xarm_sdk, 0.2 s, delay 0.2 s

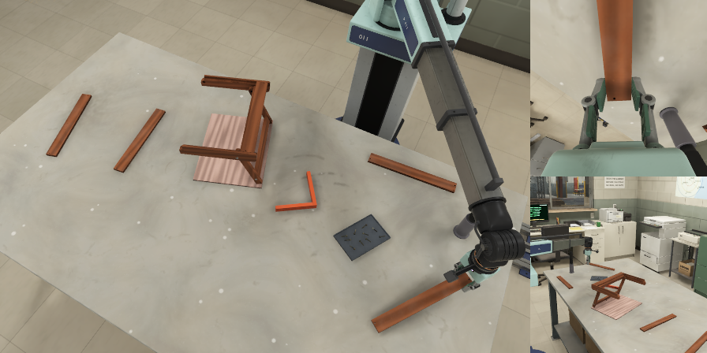R 761 502 66, -1 0 -100, -59 -81 1, 37. Base. Camera 1376 225 1177, -48 -27 -83, -49 87 0
arm.set_servo_cartesian([760.8, 502.3, 66.0, 179.6, 0.2, -36.0])
arm.set_gripper_position(328)
base.move(0.0, 0.0, 0.0)

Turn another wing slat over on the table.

arm.set_servo_cartesian([755.7, 503.9, 20.7, 179.7, 0.3, -35.7])
arm.set_gripper_position(319)
